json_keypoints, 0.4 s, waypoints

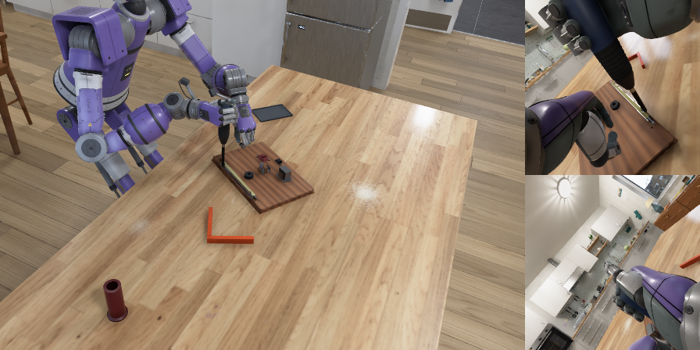R 533 -67 1003, 75 66 8, 66 -75 6, 0, tips 65 95 80, 22 37 77, 5 35 75, -11 32 73. L 516 -32 833, 0 0 -100, -76 65 0, 2, tips 18 -35 107, 18 -59 108, 6 -43 74, -10 -40 66. Base. Camera 1054 -1205 1717, -28 74 -62, 91 41 8
{"right": {"points": [443.0, -146.6, 993.6, 526.2, -60.0, 1002.3, 539.3, -75.0, 1003.5], "thumb": [65.5, 95.1, 80.0], "index": [21.6, 37.1, 77.2], "middle": [4.8, 34.5, 74.8], "ring": [-10.9, 32.4, 72.7]}, "left": {"points": [515.8, -32.0, 952.9, 507.5, -25.1, 832.9, 524.0, -39.2, 832.9], "thumb": [17.6, -34.7, 106.6], "index": [18.2, -59.3, 107.6], "middle": [6.4, -43.4, 73.8], "ring": [-9.7, -40.1, 66.0]}, "base": [0.0, 0.0, 0.000]}

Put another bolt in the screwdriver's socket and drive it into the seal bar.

{"right": {"points": [445.1, -145.5, 995.3, 528.2, -58.8, 1003.2, 541.4, -73.8, 1004.5], "thumb": [64.2, 95.3, 80.1], "index": [22.1, 38.9, 70.1], "middle": [4.9, 37.3, 67.6], "ring": [-11.2, 34.5, 68.3]}, "left": {"points": [515.5, -32.0, 953.1, 507.1, -25.0, 833.1, 523.8, -39.2, 833.1], "thumb": [17.3, -35.1, 105.8], "index": [18.1, -59.0, 107.6], "middle": [6.1, -43.5, 73.5], "ring": [-9.8, -39.7, 66.0]}, "base": [-0.1, -0.1, 0.000]}
